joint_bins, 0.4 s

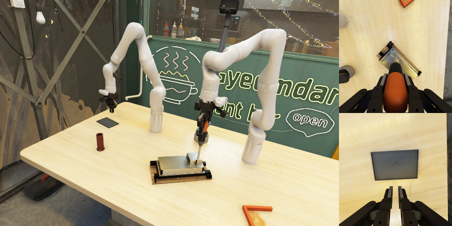R joints -84 25 -6 120 4 35 62, 127 -681 860, 0 0 -100, -23 -97 0, 12. L joints 47 13 10 94 -2 73 -119, 365 80 1054, 0 0 -100, 99 -14 0, 35. Camera 1173 251 1484, -83 -36 -42, -43 90 8

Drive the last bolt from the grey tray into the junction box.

140 130 140 129 119 124 92 36 128 128 128 128 128 128 128 76
